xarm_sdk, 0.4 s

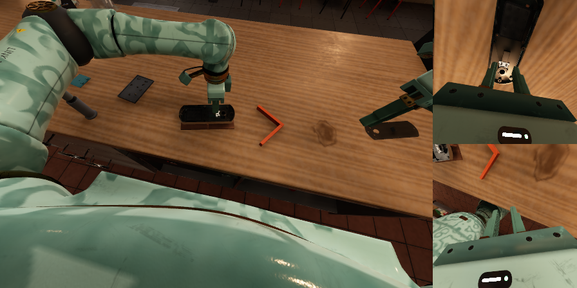R 436 -308 210, -17 38 -91, 38 -83 -41, 25. L 487 93 100, 0 2 -100, 97 26 0, 33. Base. Camera 160 13 507, 40 9 -91, 23 -97 0
right.set_servo_cartesian([436.2, -308.2, 210.3, -155.5, -0.1, 24.8])
right.set_gripper_position(190)
left.set_servo_cartesian([486.8, 93.3, 99.6, 179.8, -0.8, 104.9])
left.set_gripper_position(253)
base.move(0.0, 0.0, 0.0)

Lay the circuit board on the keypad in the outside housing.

right.set_servo_cartesian([436.0, -308.0, 210.4, -155.5, -0.1, 24.8])
left.set_servo_cartesian([487.1, 93.1, 114.2, 179.8, -0.9, 104.9])
